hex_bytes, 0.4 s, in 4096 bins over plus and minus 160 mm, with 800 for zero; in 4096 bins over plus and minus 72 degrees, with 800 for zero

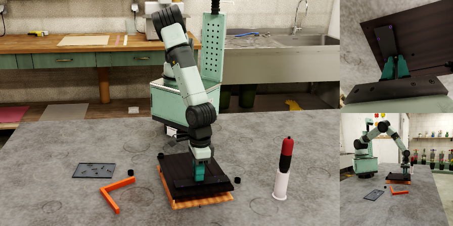R 96 636 923, 0 100 1, -19 -1 98, 14. Camera 712, 0 40 92, 100 0 0

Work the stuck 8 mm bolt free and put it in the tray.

7FF802815800800800FFF
